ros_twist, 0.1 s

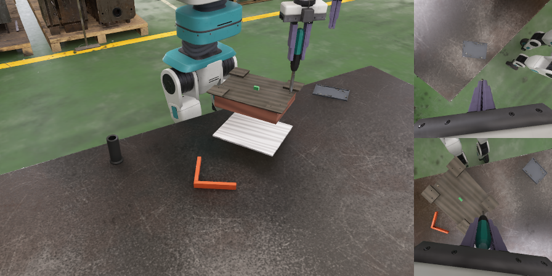R 585 -103 323, 0 0 -100, 53 85 0, 27. L 400 390 262, -1 1 -100, -76 -65 0, 2. Base. Camera 1230 -1032 802, -61 52 -59, 65 76 0

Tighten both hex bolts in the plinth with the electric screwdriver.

right_twist: {linear: {x: -0.002, y: -0.004, z: 0.000}, angular: {x: 0.01, y: -0.01, z: 1.50}}
right_gripper: {position: 0.017}
left_twist: {linear: {x: 0.000, y: 0.000, z: 0.000}, angular: {x: 0.00, y: 0.00, z: 0.00}}
left_gripper: {position: 0.000}
cmd_vel: {linear: {x: 0.000, y: 0.000}, angular: {z: 0.00}}
